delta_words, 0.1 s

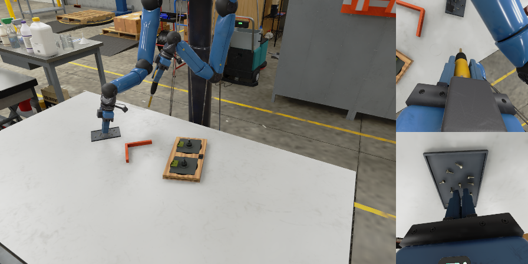R -486 760 1160, -24 96 -13, 47 0 -88, 8. L -222 534 1318, -46 87 -16, -34 -1 94, 32. Base. Camera 791, 0 55 83, 100 -1 0

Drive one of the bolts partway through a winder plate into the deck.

R left 1 down 6 open 1 L up 1 tipaway 0 close 32 B500500500
